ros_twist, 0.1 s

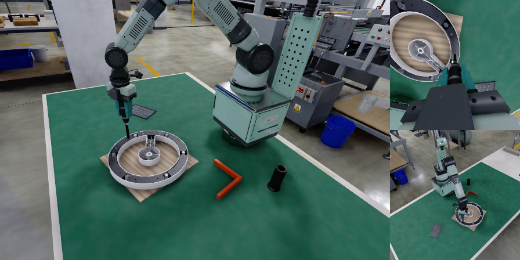R 500 -168 168, 1 0 -100, 58 -81 1, 29. Camera 659 572 616, -45 -68 -58, -85 52 6

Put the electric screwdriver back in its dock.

twist: {linear: {x: -0.071, y: 0.083, z: 0.070}, angular: {x: 0.00, y: 0.00, z: 0.00}}
gripper: {position: 0.001}
